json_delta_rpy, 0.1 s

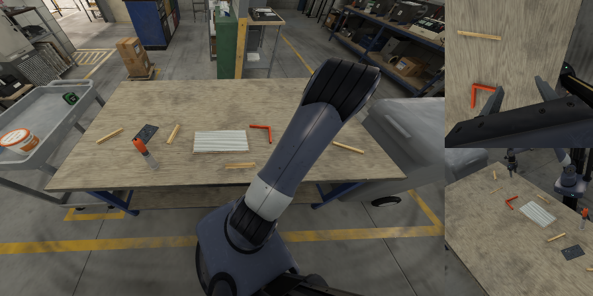R 288 -458 174, 0 1 -100, -100 0 0, 68. Base. Camera 8 121 688, 55 -25 -80, -42 -91 0

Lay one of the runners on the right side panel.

{"arm": {"position": {"x": 0.4, "y": -10.5, "z": -8.7}, "rotation": {"roll": -0.1, "pitch": 0.2, "yaw": -5.9}, "grip": 0.60}}
